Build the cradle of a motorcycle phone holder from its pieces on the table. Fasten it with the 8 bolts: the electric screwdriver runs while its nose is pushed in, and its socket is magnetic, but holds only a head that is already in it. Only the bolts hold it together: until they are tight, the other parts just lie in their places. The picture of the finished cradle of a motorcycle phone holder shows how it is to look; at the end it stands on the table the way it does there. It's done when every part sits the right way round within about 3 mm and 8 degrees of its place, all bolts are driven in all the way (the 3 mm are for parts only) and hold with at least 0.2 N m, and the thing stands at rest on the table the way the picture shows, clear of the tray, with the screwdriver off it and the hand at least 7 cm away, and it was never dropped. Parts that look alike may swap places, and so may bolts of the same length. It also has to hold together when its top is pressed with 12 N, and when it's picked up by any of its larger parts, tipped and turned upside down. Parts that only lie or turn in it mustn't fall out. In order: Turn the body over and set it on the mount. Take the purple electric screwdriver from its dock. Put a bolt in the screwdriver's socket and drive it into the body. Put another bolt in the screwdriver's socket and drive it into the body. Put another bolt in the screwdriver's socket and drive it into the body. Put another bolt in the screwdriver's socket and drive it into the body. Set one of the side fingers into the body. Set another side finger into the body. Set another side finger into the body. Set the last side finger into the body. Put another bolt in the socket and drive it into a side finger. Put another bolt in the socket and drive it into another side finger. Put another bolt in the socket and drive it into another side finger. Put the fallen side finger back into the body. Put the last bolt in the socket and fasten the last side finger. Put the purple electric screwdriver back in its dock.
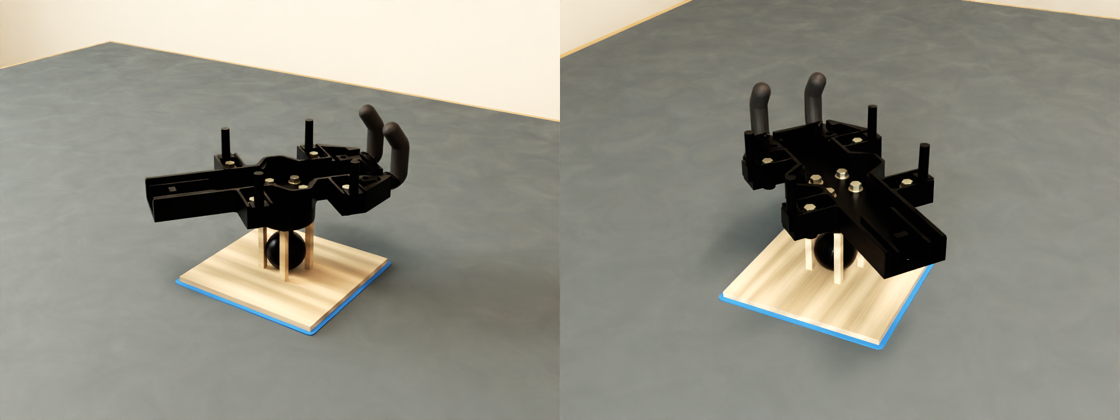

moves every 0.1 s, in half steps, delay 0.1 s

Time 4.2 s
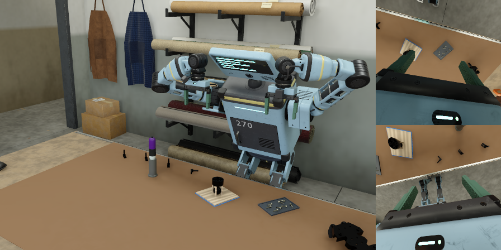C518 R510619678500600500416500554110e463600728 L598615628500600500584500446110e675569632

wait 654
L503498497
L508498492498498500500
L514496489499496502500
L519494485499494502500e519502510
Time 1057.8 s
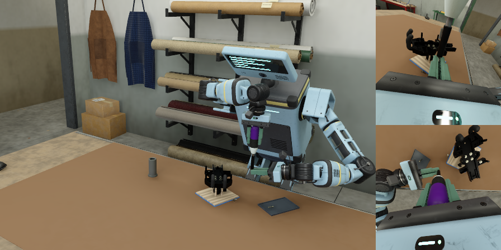C518 R569639610499600498405500531034e523597672 L568672611409518538539500592003e689672618

hold
hold
hold
hold
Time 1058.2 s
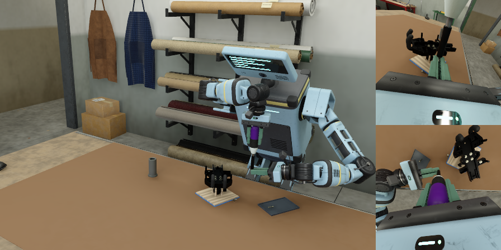C518 R569639610499600498405500531034e523597672 L568672611409518538539500592003e689672618

hold
hold
hold
hold
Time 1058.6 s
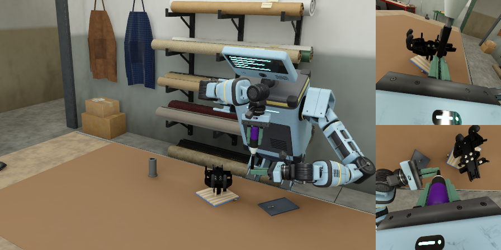C518 R569639610499600498405500531034e523597672 L568672611409518538539500592003e689672618

hold
hold
hold
hold
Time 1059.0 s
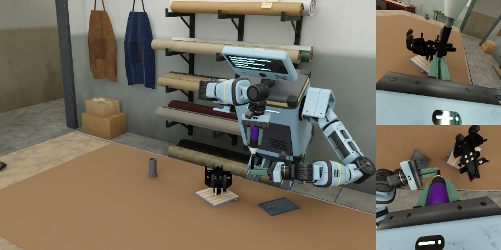C518 R569639610499600498405500531034e523597672 L568672611409518538539500592003e689672618

hold
hold
hold
hold
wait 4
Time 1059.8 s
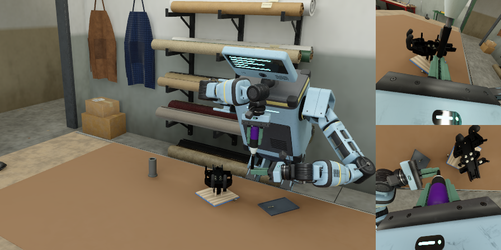C518 R569639610499600498405500531034e523597672 L568672611409518538539500592003e689672618

hold
hold
hold
hold
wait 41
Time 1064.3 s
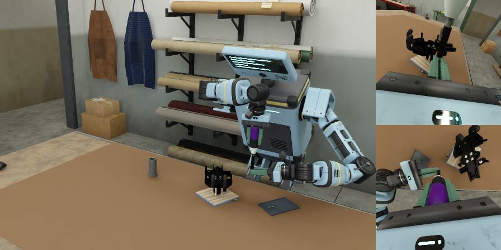C518 R569639610499600498405500531034e523597672 L568672611409518538539500592003e689672618

hold
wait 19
R500502500 L500498500500500500515
R500496500
R500494500
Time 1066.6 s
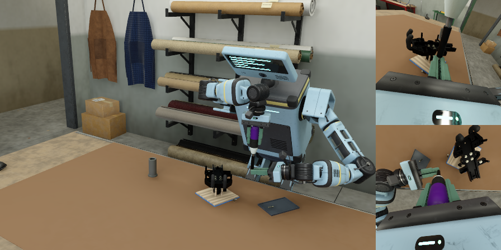C518 R569639610499600498405500531034e523597672 L568672611409518538539499592004e689672618

hold
L510500498
L530496489
R496488499 L543500480492502494494
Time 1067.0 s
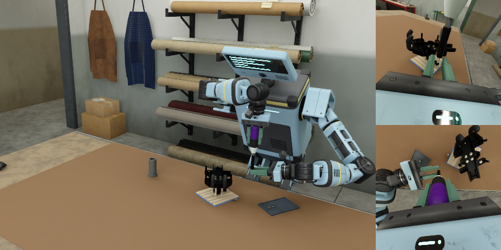C518 R569639610500600498405500531034e523597672 L569671610409518538539500592018e690672618

R487470499 L544512476477504479500
R467458497 L533524476460508470500
R435458494 L522534479446516469500
R416478493 L512536481438524473500
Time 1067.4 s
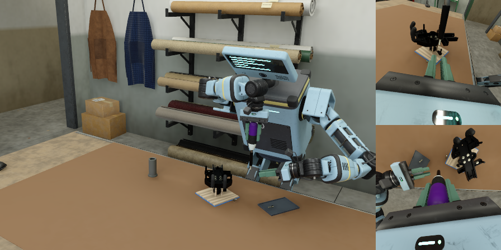C518 R565634609499600498405500530034e522595673 L577673606414535537542509590012e695664615

R414512493 L508532482437530477500
R429540494 L507528484440536481500
R446552496 L507526486443540484500
R465552500 L509524488443544486500
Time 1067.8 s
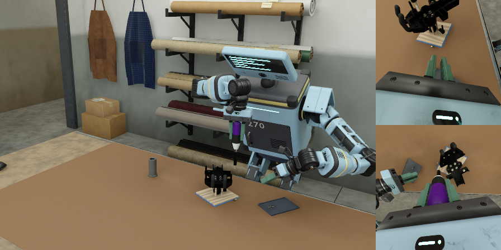C518 R548635608500600498405500531034e514597676 L580681602430565530564537567012e690659609

R482544500 L509520488447550485500
R494532501 L507518488449552485500
R500518500 L507518488454554486500
R500510500 L508516490458558487500e471482480
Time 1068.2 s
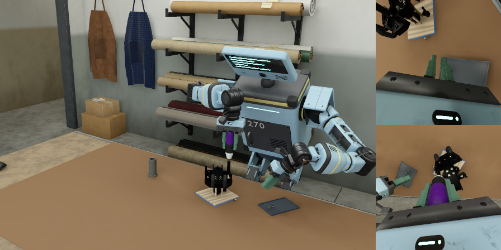C518 R543645608500600498405500530034e509603677 L581685599448582523585548521012e684656605

R500506500e500496502 L508514490460560487500
L508514490462562486500
L508512490466562487500
L508512490470564486500
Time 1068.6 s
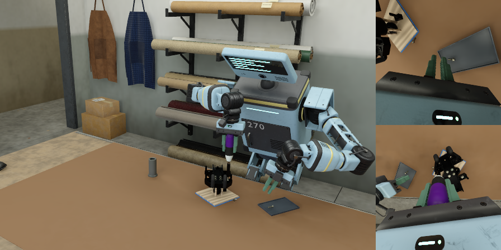C518 R543648608499600498405500531034e509603677 L583689597466593515587538468012e677653601

L508514490472566484500
R500500500 L508514490476566485500
L506512490478568485500e472480492
L506512490482568484500
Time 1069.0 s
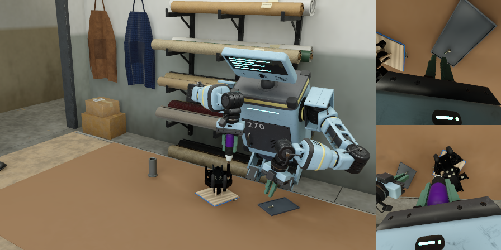C518 R543647608499600498405500531034e509603677 L585692594482598508562518424012e671651599

L506510490484568483500
L506512492488560482500
L504504493491544488500
L503502497496528493500
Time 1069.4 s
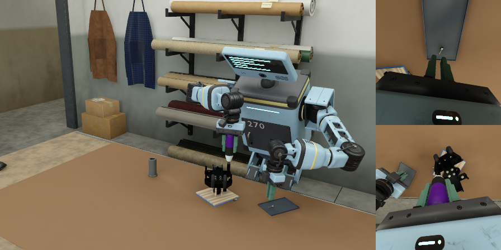C518 R543648607499600498405500531034e509602677 L586694592497600502520502402012e665647598

L502502500499514496500
hold
hold
hold
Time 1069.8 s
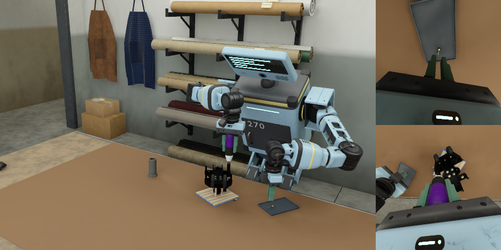C518 R543648607499600498405500531034e509602677 L587695592501600500506500400012e663647598

hold
hold
hold
hold
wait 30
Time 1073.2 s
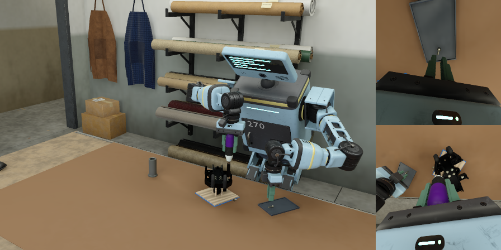C518 R543648608499600498405500531034e509602677 L587695592501600500507500400012e663647598

hold
hold
hold
hold
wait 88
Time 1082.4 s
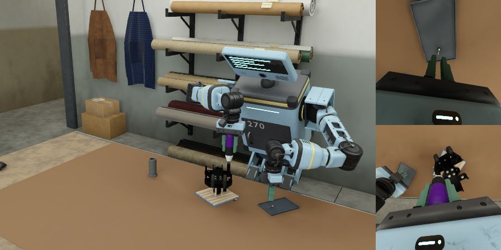C518 R543648607499600498405500531034e509602677 L587695592501600500507500400012e663647598

hold
hold
hold
hold
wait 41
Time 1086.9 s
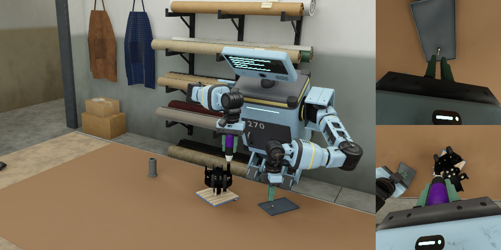C518 R543648608499600498405500531034e509602677 L587695592501600500507500400012e663647598

hold
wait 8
L500502500
L499520502500498500500
R500502502 L497540503500496500500
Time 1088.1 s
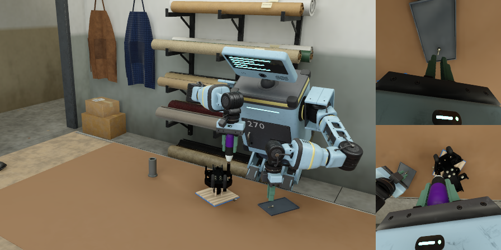C518 R543648608499600498405500531034e509602677 L587695592501600500507500400012e663647598

R500506500 L496544501
R498508500 L498536500498498500500
R498506500 L500524502
L502512501
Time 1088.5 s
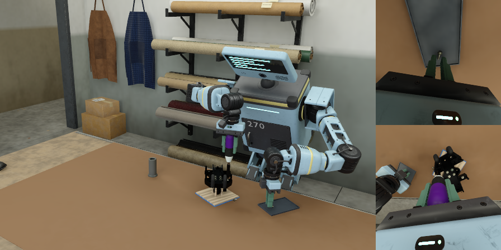C518 R543649608499600498405500530034e509603677 L586703592501600500509500400012e663651599

L502506501
hold
hold
L500500500500500500488
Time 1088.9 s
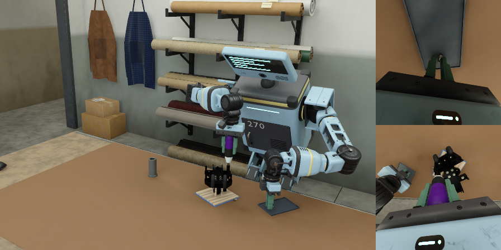C518 R543649608499600498405500531034e508603677 L586705592500600500509500400012e663652599

hold
hold
hold
hold
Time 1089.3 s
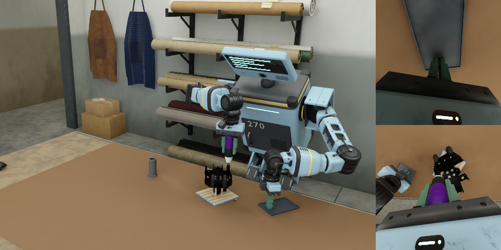C518 R543649608499600498405500531034e508603677 L586705592500600500509500400004e663652599

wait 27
L502498500
R502500500 L501480498
R502504500 L500456498500498502500
R500508500 L497446503503480505500e506476492
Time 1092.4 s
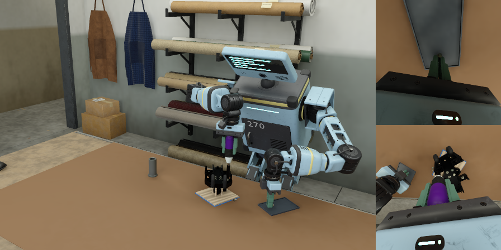C518 R543650607499600498405500531034e508603677 L587702592500600500509500400004e663651599

R500510500 L496448507509460510500
R500510500 L490462510511444514500
R498510500 L489480513514436515500
R498512500 L489490513518432516500
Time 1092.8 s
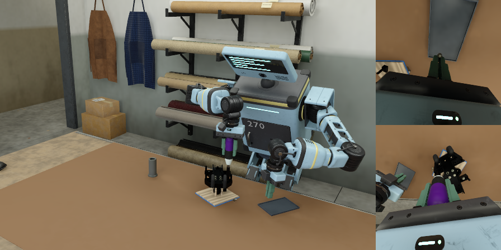C518 R543652608499600498405500531034e508604677 L585693594491600504540507409004e666648598

R498516500 L488490511521432518500
R500516500 L486490511522434517500
L486490511526434515500e526512506
L486490511530436514500
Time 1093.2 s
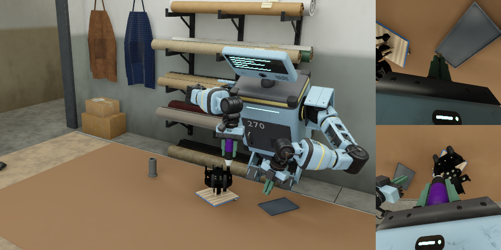C518 R543653608500600497405500531034e508605677 L582690597475596511577527442004e671652600

L486488511532436515500
L486486511536438514500
R500512500 L487486513538440514500
R500514500 L485486514542442513500
